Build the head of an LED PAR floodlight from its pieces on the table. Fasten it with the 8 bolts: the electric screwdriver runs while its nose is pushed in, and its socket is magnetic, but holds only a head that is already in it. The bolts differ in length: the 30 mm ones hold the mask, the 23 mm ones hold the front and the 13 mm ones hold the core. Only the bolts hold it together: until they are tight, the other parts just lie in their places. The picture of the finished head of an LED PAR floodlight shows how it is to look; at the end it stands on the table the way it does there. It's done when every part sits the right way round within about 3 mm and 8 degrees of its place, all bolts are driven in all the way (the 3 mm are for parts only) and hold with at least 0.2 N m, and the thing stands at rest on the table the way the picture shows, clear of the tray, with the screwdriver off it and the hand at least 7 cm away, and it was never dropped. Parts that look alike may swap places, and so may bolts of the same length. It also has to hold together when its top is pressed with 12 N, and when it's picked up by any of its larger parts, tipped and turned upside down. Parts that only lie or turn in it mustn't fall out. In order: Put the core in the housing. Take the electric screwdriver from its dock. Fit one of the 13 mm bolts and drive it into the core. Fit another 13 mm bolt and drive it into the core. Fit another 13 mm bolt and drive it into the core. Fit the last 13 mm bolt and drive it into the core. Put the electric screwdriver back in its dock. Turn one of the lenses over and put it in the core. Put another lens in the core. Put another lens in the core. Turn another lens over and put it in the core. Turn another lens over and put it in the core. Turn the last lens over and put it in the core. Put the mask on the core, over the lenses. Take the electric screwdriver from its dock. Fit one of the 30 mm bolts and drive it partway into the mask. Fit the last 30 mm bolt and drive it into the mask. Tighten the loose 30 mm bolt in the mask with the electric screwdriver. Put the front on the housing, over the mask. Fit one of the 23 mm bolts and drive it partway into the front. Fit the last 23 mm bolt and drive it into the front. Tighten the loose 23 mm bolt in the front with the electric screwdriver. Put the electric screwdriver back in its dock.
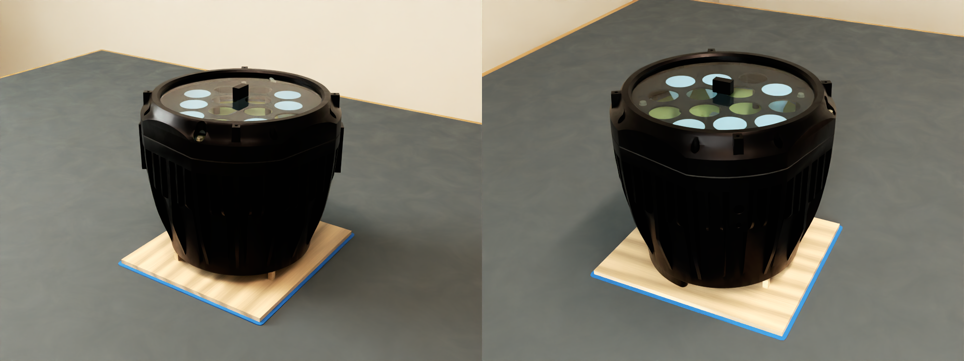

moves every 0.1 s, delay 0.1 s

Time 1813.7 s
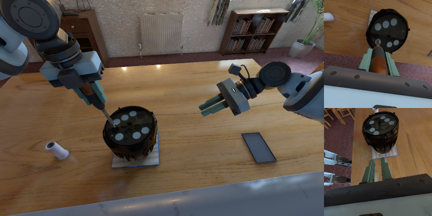C549 R534593327420559489487499599016e631566276 L451573319508600502599492512030e384542280

L487505499499500505500
L495502501e498493497
L499503500
hold
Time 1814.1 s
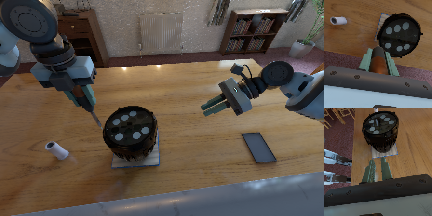C549 R535593327420559489487499599016e631566276 L445575319500600501599500512030e382537277

hold
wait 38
L500500500
L500501500
L499504500
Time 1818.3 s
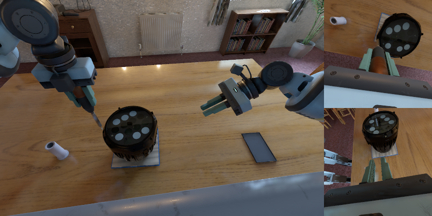C549 R535593327420559489487500599016e631566276 L445575319500600501599500513030e382537277

L499506500
L499506500
L500506500
L500505501
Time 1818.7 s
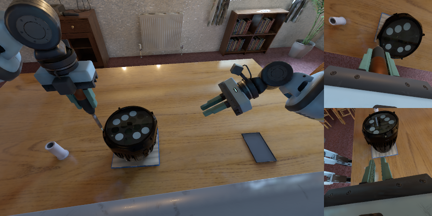C549 R535593327420559489487500599016e631566276 L445578319500600501599500513030e382538277

L500503501
hold
hold
hold
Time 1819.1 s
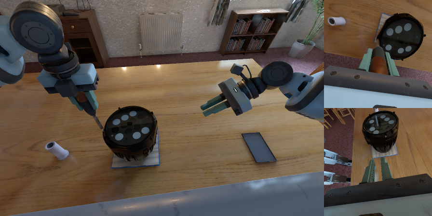C549 R535593327420559489487500599016e631566276 L445580319500600501599500513030e381539277

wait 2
L500500499
hold
L500501499
L500501500
L500501500
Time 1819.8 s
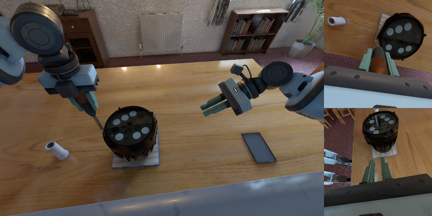C549 R535593327420559489487500599016e631566276 L445580319500600501599500513030e381539277

L500501500
L500502499
L500503500
L500504500
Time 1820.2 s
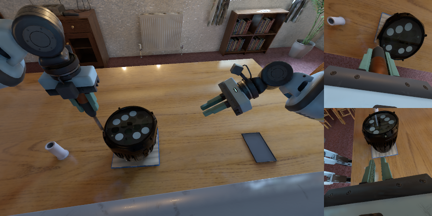C549 R535593327420559489487500599016e631566276 L445581319500600501599500513030e381540277

L500504499
L500504499
L500505500
L500505500
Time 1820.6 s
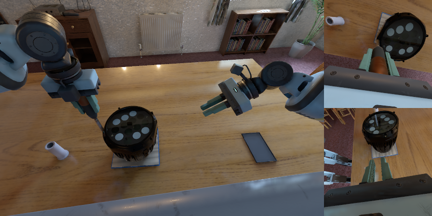C549 R535593327420559489487500599016e631566276 L445583319500600501599499513030e381541277

L500505500
L500503500
L500499500
hold
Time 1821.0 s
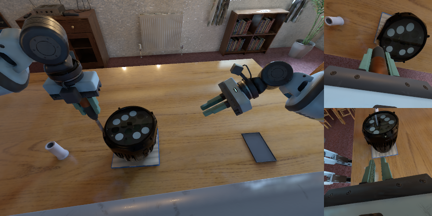C549 R535593327420559489487499599016e631566276 L445585319500600501599500513030e381542277

hold
hold
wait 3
L499500501
hold
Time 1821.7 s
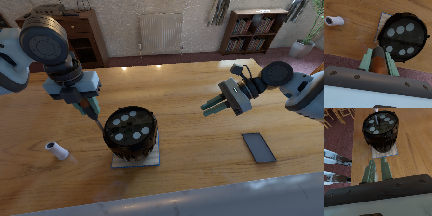C549 R535593327420559489487500599016e631566276 L445585319500600501599500512030e381542277

L498500500
L499499498
hold
L500499498
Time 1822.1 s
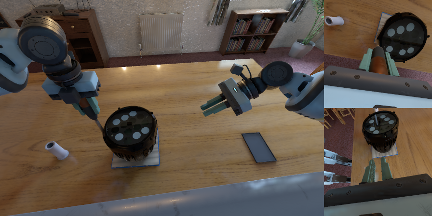C549 R535593327420559489487500599016e631566276 L445585319501600501599499512030e380542276

L501500498
L501500499
L501500501
L501500502
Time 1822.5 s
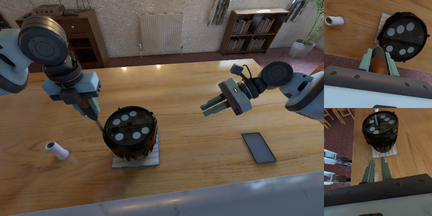C549 R535593327420559489487499599016e631566276 L445585318500600501599499513030e381542277

L501500503
L500500503
L499500501
L498500500
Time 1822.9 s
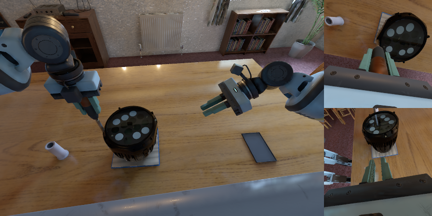C549 R535593327420559489487500599016e631566276 L445585319500600500599500513030e381542277

hold
L500500499
hold
hold
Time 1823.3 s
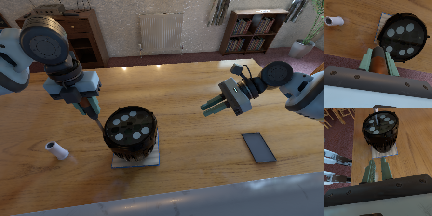C549 R535593327420559489487499599016e631566276 L445585319501600501599499513030e381542277

hold
hold
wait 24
L500502500
L500504500
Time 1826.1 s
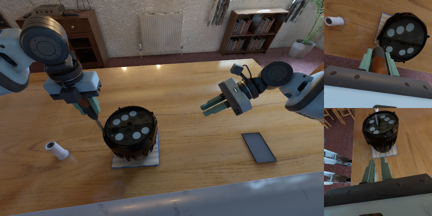C549 R535593327420559489487500599016e631566276 L445585319500600501599499513030e381542277

L500505500
hold
L500504500
L500505500
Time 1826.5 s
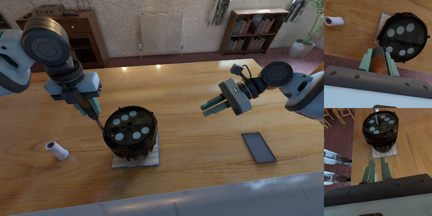C549 R535593327420559489487499599016e631566276 L445585319500600501599499513030e381542277

hold
L500505500
hold
L500505500
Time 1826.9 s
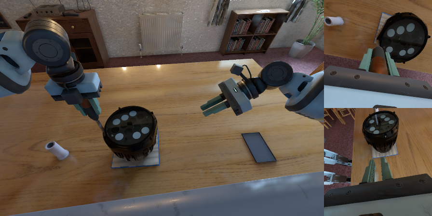C549 R535593327420559489487500599016e631566276 L445586319500600501599500513030e381542277

hold
hold
hold
hold
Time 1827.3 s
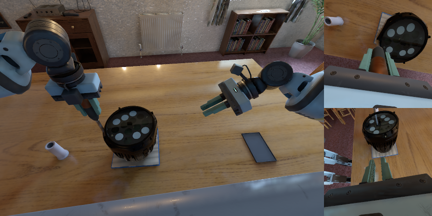C549 R535593327420559489487500599016e631566276 L445586319500600501599500513030e381543277

hold
hold
L500505500
hold
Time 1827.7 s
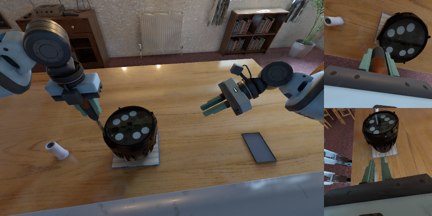C549 R535593327420559489487499599016e631566276 L445586319500600501599500513030e381543277

L500505500
hold
L500505500
L499506500
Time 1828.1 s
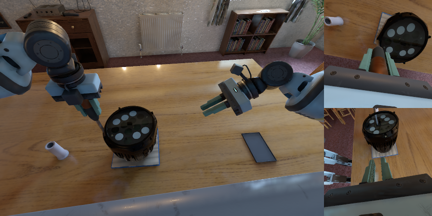C549 R535593327420559489487499599016e631566276 L445586319500600501599500513030e381543277

hold
hold
hold
L500505500
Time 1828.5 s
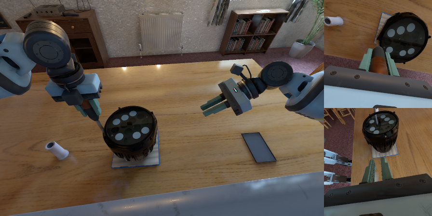C549 R535593327420559489487499599016e631566276 L445587319500600501599499513030e381543277

hold
L500506500
hold
hold
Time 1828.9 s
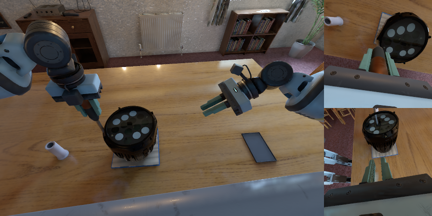C549 R535593327420559489487499599016e631566276 L445587319500600501599500513030e381543277

hold
hold
hold
hold
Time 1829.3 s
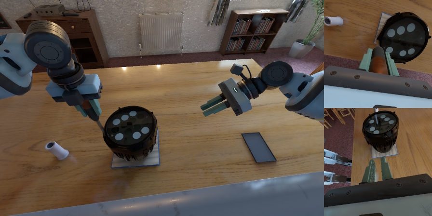C549 R535593327420559489487499599016e631566276 L445587319500600501599500513030e381543277

L500506500
hold
hold
hold
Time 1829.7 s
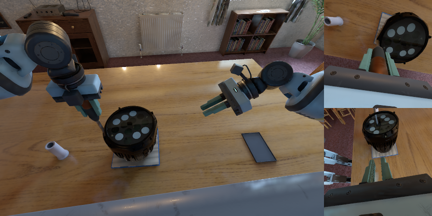C549 R535593327420559490487499599016e631566276 L445587319500600501599500513030e381543277

hold
L500506500
hold
hold
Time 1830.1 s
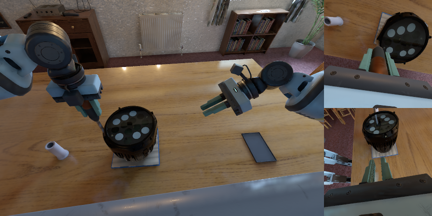C549 R535593327420559490487499599016e631566276 L445587319500600501599500513030e381543277

hold
L499506500
hold
hold
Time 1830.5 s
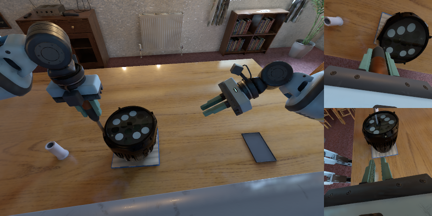C549 R535593327420559489487499599016e631566276 L445587319500600501599499513030e381543277

L500506500
hold
hold
hold
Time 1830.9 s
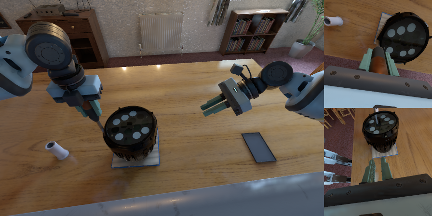C549 R535593327420559489487499599016e631566276 L445587319500600501599500513030e381543277

hold
hold
hold
Le514568506
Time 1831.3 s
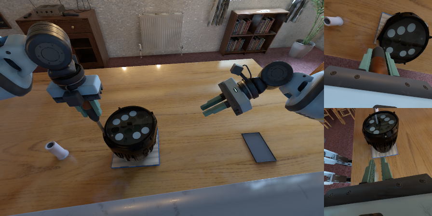C549 R535593327420559489487499599016e631566276 L445587319500600501599500513030e381543277

hold
hold
L498504501
L499502500e497494499
